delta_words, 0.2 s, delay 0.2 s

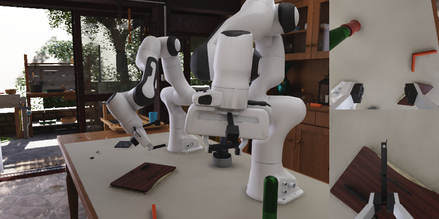R -69 342 1255, 59 80 8, 15 -1 -99, 7. L 145 195 682, -7 100 5, -99 -7 8, 58. Camera 487, 0 14 99, 100 1 0

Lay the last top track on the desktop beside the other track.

R right 6 down 19 away 5 tipnear 3 ccw 16 tipleft 5 close 2 L right 78 down 6 near 41 tipnear 2 tipright 3
